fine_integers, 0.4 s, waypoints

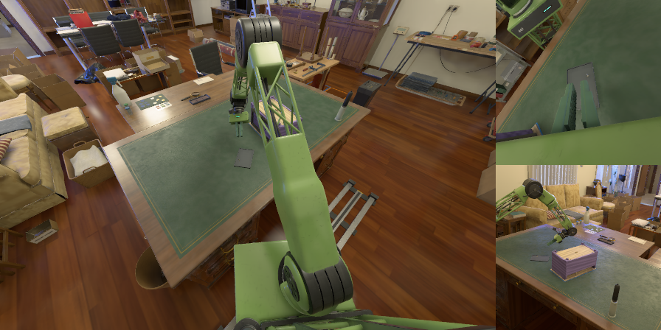R 743 170 114, -82 3 -57, 17 97 -19, 10. Base. Head -5 50. Camera 17 188 737, 64 -6 -77, -9 -100 0
74340,17040,11417,-3005,-21642,1143,1005,0,0,0,-877,8741

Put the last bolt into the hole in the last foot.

68848,18419,2473,1299,-20933,797,1005,-5,9,2,-886,8741
